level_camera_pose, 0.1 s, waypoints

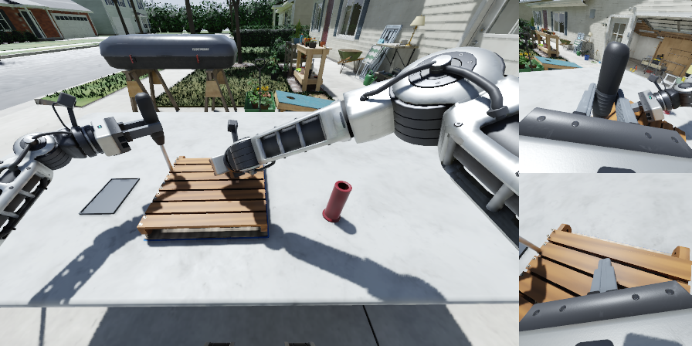R -112 337 449, -41 62 67, 85 0 53, 0. L -276 198 438, 76 1 65, 65 0 -76, 34. Base. Head 0 40. Camera 406, 0 64 77, 100 0 0
R472584362459562567585500553000 L431549359576501565565500424034 B500500500 E500500

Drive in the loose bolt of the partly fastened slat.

R472588362460564565585500553000 L431551360576503565565500424024 B500500501 E501500
